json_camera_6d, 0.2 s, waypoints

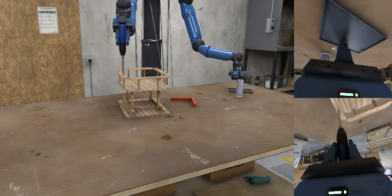R -115 -262 1172, 1 92 -40, 100 -1 2, 36. L 626 -57 1671, 6 98 -17, 99 -4 12, 2. Base. Camera 406, 0 -96 -26
{"right": {"position": [-0.115, -0.262, 1.172], "rotation": [-0.013, 0.401, 0.916, 1.000, -0.006, 0.016], "gripper": 0.036}, "left": {"position": [0.626, -0.057, 1.671], "rotation": [-0.112, 0.172, 0.979, 0.992, -0.037, 0.120], "gripper": 0.002}, "base": [0.000, 0.000, 0.000]}

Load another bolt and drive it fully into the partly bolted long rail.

{"right": {"position": [-0.114, -0.261, 1.173], "rotation": [-0.014, 0.393, 0.919, 1.000, -0.003, 0.017], "gripper": 0.000}, "left": {"position": [0.626, -0.055, 1.671], "rotation": [-0.112, 0.171, 0.979, 0.992, -0.039, 0.121], "gripper": 0.000}, "base": [0.000, 0.000, 0.000]}
